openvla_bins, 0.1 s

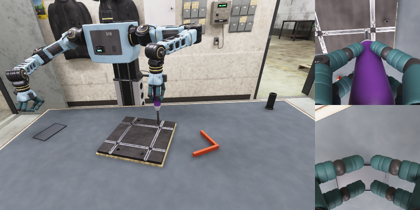R -719 39 963, 5 89 46, 35 -45 82, 6, tips 19 -11 109, 19 11 109, -19 11 109, -19 -11 109. L -1 -31 802, 4 87 49, 34 -47 81, 7, tips 21 11 129, 19 -13 130, -19 -7 128, -19 10 129. Base. Camera 548, -5 -89 -46

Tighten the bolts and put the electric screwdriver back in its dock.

128 128 128 128 128 128 14 128 128 128 128 128 128 128 128 128 128 128 128 126 128 133 128 127 128 0 128 128 128 128 128 128 128 128 128 128 128 128 128 128 128
